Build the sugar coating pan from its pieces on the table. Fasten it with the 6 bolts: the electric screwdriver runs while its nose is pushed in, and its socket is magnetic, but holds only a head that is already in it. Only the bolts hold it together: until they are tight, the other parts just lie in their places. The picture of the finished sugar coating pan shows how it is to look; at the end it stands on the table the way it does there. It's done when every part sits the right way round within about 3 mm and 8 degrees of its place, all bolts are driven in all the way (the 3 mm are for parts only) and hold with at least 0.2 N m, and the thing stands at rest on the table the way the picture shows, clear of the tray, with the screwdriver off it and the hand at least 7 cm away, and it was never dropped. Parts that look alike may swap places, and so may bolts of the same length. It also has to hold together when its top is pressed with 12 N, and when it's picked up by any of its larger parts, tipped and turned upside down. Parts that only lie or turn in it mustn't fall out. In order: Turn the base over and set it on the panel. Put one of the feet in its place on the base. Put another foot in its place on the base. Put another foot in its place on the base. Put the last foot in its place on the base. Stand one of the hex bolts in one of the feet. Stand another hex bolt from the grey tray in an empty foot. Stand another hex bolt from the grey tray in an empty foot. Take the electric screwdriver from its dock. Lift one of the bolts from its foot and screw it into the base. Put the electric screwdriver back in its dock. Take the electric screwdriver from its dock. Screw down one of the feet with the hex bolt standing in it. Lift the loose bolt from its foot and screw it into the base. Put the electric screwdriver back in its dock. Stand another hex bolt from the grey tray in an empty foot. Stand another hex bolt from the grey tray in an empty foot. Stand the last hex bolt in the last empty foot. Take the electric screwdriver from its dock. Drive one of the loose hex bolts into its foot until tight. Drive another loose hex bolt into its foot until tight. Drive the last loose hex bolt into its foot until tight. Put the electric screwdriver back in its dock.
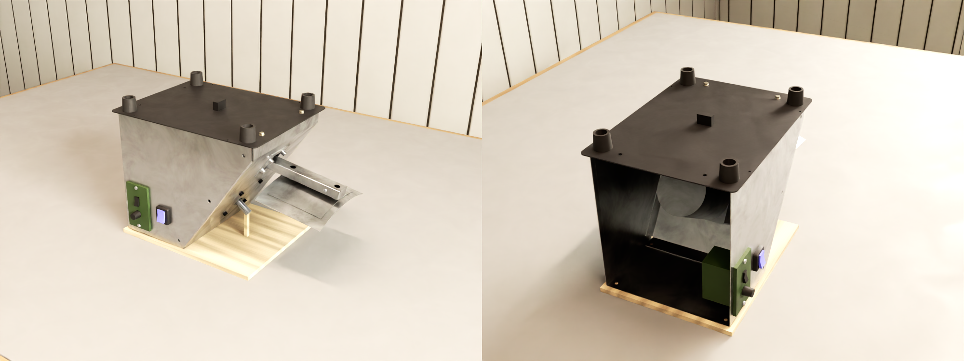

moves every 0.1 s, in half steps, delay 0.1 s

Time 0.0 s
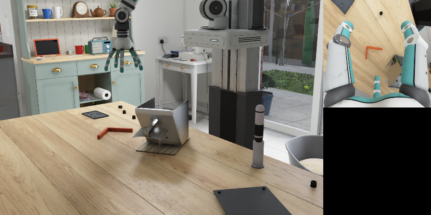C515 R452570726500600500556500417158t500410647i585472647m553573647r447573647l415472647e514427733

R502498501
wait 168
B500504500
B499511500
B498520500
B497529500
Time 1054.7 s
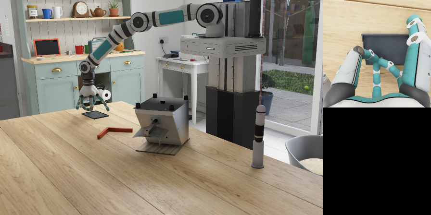C515 R395639782500600501474501403001t500492633i596469642m506507632r494506633l404469642e474516759

hold
hold
hold
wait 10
R504490498
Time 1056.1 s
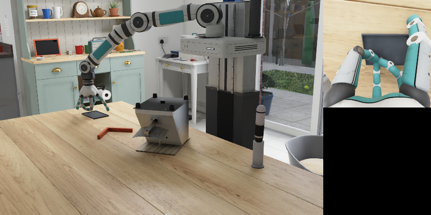C515 R395639782500600501474501403001t500492633i596469642m506507632r494506633l405469642e474516759

R508472491500504500500t499504497
R517454478500510500500
R538450458500522500500
R557454445500534500500
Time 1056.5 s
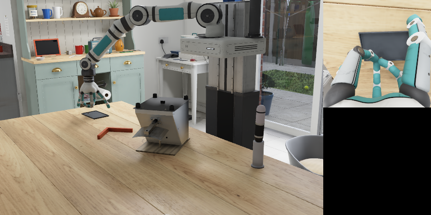C515 R397633779500600501469501405001t500492633i595469642m506507632r494506633l405469642e474508758

R563456436500544500500
R564458435498550499500
R563458432498556499500
R562458431498560499500
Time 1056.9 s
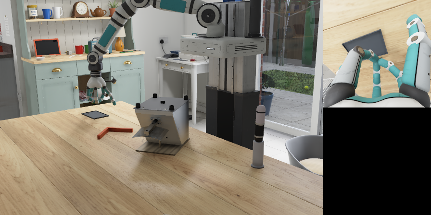C515 R410624765500600500439500421001t500492633i596469642m506507632r494506633l405469642e475486753

R565458430498564499500
R566458431498568499500
R563460432500572500500
R561462432500572500500
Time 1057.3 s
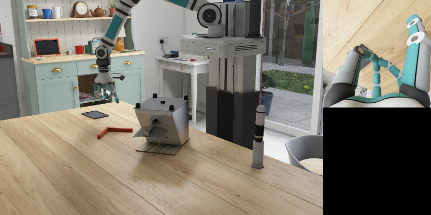C515 R424615750499600500409500459001t500492633i596469642m506507632r494506633l405469642e480470745

R561462432498572499500
R559462434498574499500
R560464437498574499500
R559464438498574499500
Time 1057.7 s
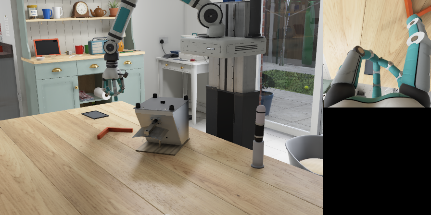C515 R437607736499600501401499513001t500492633i596469642m506507632r494506633l405469642e487457736

R559466438498574499500
R560466437498572499500
R560464437500572500500
R559462438500574500500
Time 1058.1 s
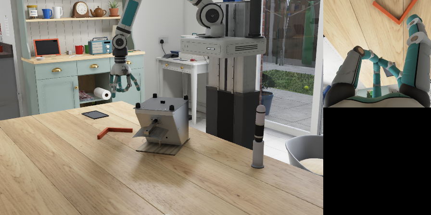C515 R449600722500600500422499563001t500492633i596469642m506507632r494506633l405469642e495448728

R559464438498574499500
R560466437498574499500
R562468434498572499500
R566472431498570499500
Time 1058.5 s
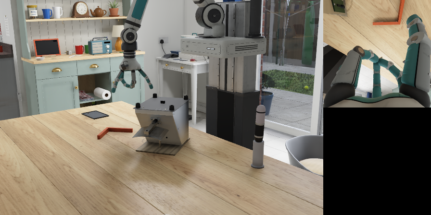C515 R462592708500600501467499594001t500492633i596469642m506507632r494506633l405469642e506440721

R567474430498566499500
R567476430500564500500
R567480430500560500500
R567482430498554499500
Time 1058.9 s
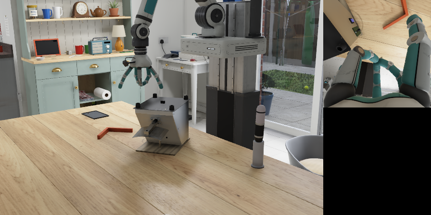C515 R476587692499600501515499599001t500492633i596469642m506507632r494506633l405469642e517434714

R565482430498548499500
R559484434498542499500
R545492451498530499500
R531500473498520499500
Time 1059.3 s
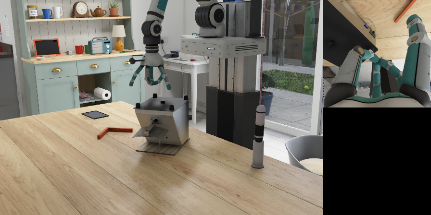C515 R490584677499600501547499588001t500492633i596469642m506507632r494506633l405469642e526431708

R516502487
R508500496
R503500499
hold
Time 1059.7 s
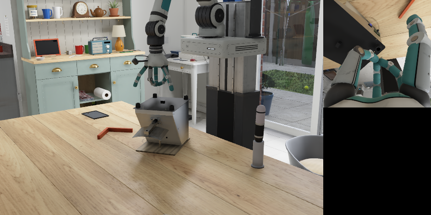C515 R493584674500600501553499585001t500492633i596469642m506507632r494506633l405469642e528431706

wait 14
Rm500498500
hold
hold
hold
hold
hold
hold
hold
hold
hold
hold
R501500503495502497500
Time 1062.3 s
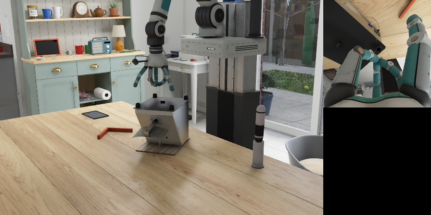C515 R493585674500600501552499585001t500492633i596469642m506507632r494506633l405469642e528432706

R499500502491506492500
R498502503486510485500
R497502505481514478500
R494502505478516473500
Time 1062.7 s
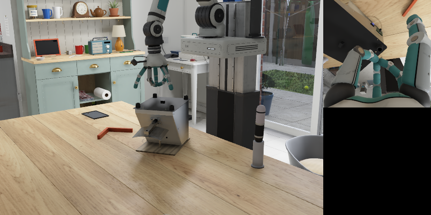C515 R493585674506600495556501583001t500492633i596469642m506507632r494506633l405469642e525432707

R493502503474518470500
R496504502474518468500
R496504502475518466500
R496502502476518464500
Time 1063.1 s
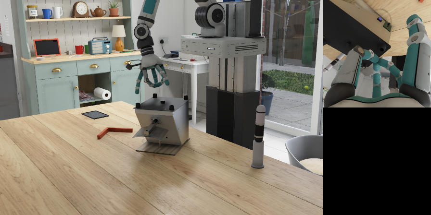C515 R492586673526594476566501575001t500492633i596469642m506507632r494506633l405469642e516436711

R495502504476516464500
R497504505479516464500
R498504503480514462500
R498504503480514462500
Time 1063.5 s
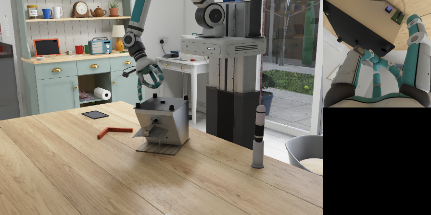C515 R492586673545578457575494566001t500492633i596469642m506507632r494506633l405469642e502444715

R498506503481514460500
R498506503481512460500
R497506501483510462500
R499508502485508465500
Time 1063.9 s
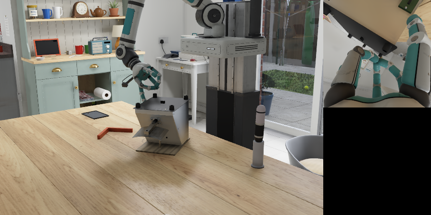C515 R492587673560555442577480560001t500492633i596469642m506507632r494506633l405469642e489457718

R501508503489506470500
R499508502492504483500
R500512500497502493500
R501508498
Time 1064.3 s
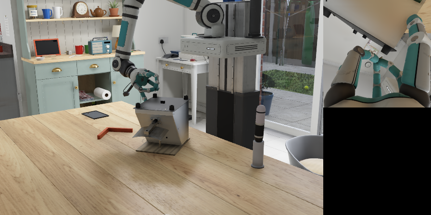C515 R491588673566537435575469559001t500492633i596469642m506507632r494506633l405469642e481469720

hold
hold
hold
hold
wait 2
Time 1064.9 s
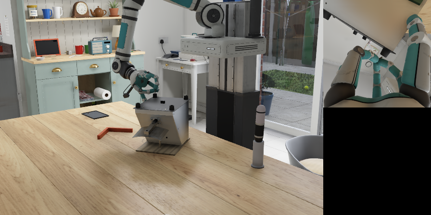C515 R491589672566536435575469559001t500492633i596469642m506507632r494506633l405469642e481470720

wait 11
R502500501
R502506504498498499500
R504508505
R502506504
R502502504499500502500
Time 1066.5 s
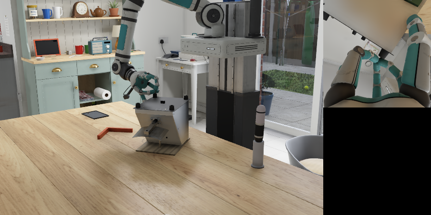C515 R491591673567535435574469560001t500492633i596469642m506507632r494506633l405469642e480472720

R499500504
hold
hold
Rt500503498m500499500r501499499
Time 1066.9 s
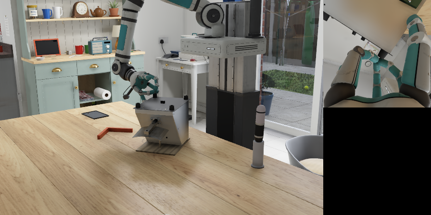C515 R491591673567536435574470560001t500492633i596469642m506507632r494506633l405469642e480472720

Rt500501500r501500500
R501498503t500499500m500501500r500501500
Rm501501500r499501500
Rt500498500r499501500
